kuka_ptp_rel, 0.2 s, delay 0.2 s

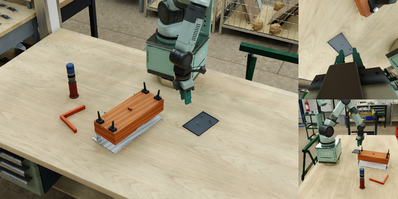R joints -55 41 -30 125 56 34 18, 303 189 134, -12 11 -99, -62 -78 -1, 28. Camera 1664 733 1239, -70 -38 -61, -47 88 0

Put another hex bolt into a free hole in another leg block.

PTP_REL {A1 2.03, A2 2.10, A3 2.01, A4 -3.20, A5 -2.92, A6 4.80, A7 -3.63}
GRIP(28.6)
